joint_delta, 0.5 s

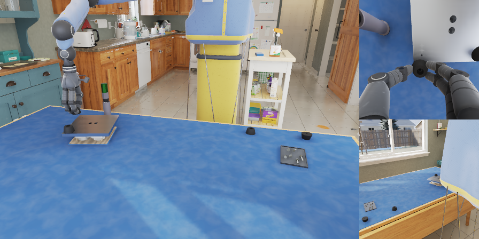R joints 80 57 -104 77 -67 -1 100, 787 -589 106, 0 0 -100, 98 19 0, 29, tips 0 -26 176, 15 26 178, -15 26 178. Torso joints 856. Base. Camera 1787 209 522, -89 -24 -38, -26 97 0

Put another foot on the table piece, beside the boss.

R482487508516508483527485t500507498i500495498m500495499 B500500500
